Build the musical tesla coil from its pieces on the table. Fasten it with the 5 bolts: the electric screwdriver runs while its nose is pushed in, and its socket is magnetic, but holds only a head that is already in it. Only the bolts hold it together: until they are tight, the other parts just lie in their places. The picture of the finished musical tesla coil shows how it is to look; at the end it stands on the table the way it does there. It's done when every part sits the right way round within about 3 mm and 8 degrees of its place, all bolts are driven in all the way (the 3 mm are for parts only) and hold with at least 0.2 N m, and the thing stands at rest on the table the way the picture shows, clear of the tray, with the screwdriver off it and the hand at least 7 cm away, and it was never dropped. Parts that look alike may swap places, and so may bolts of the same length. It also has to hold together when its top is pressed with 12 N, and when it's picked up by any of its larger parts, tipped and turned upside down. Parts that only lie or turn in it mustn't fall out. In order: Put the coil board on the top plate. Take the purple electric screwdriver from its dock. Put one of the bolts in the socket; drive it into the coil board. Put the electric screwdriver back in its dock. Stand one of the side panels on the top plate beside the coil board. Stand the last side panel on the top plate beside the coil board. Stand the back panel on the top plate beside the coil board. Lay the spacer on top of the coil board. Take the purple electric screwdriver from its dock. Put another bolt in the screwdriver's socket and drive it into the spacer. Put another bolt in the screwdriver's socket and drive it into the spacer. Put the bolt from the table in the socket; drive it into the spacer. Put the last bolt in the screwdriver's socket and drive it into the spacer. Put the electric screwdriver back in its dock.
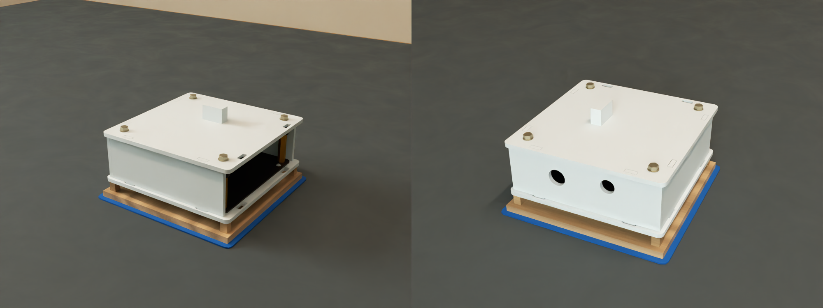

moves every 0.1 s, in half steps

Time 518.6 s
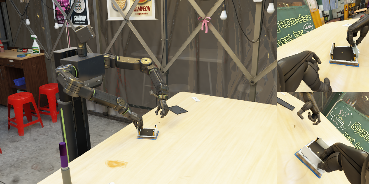C518 R495691671508599507599493487000t512533605i520545605m505544606r491535550l482534546e408613645 L529688703462591483458500591029t513490591i513432591m505463562r492466555l482467550e512622797

hold
R499500501t501507498
hold
hold
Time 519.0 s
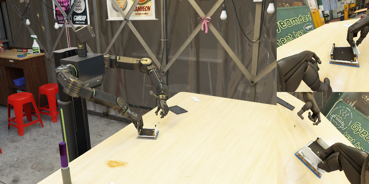C518 R495692671508599506599493487000t513533605i520545605m505544606r491535550l482534546e408613646 L529688703462591482458500591029t513490591i513432591m505463562r492466555l482467550e512622797

hold
hold
hold
hold
hold
hold
hold
hold
hold
hold
hold
hold
Rt500507498
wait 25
R500500503
R500502503499498501500
R501502501497498503500
R501502501
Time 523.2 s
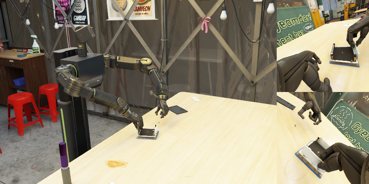C518 R495692671507600506599494488000t513533605i520545605m505544606r491535550l482534546e408613646 L529688703462591482458500591029t513490591i513432591m505463562r492466555l482467550e512622797

R503502503
R500502503499500501500
hold
R499500501
hold
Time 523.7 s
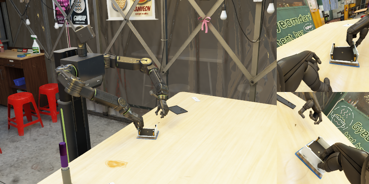C518 R496693672506600505599495488000t513533605i520545605m505544606r491535550l482534546e409612646 L529688703462591482458500591029t513490591i513432591m505463562r492466555l482467550e512622797

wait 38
R497500503
hold
R497502503
hold
R499502501
R499502501
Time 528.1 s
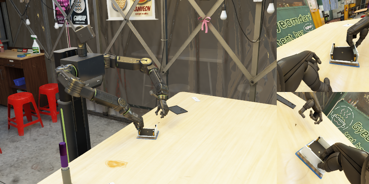C518 R496693672506600505599495488000t513533605i520545605m505544606r491535550l482534546e410613646 L529688703462591482458500591029t513490591i513432591m505463562r492466555l482467550e512622797

R499502499
R497500497
hold
R497500497
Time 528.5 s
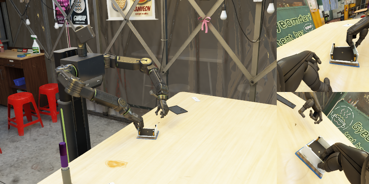C518 R496693671506600505599494488000t513533605i520545605m505544606r491535550l482534546e409613646 L529688703462591482458500591029t513490591i513432591m505463562r492466555l482467550e512622797

hold
R499500501
R498500504
hold
